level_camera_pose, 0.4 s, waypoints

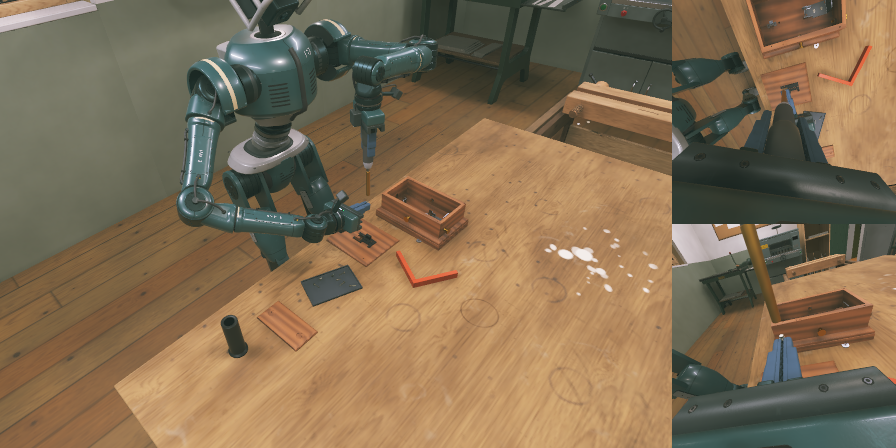R 50 781 999, 68 22 70, 72 0 -70, 2. L 60 591 1009, 0 100 1, 29 1 -96, 35. Base. Camera 905, -3 65 76, 100 5 0
R512695500568522570572500430002 L515648502500600501529501404035 B500500500

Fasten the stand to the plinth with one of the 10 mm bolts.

R513695500568521570572500430000 L515648502500600500529500404000
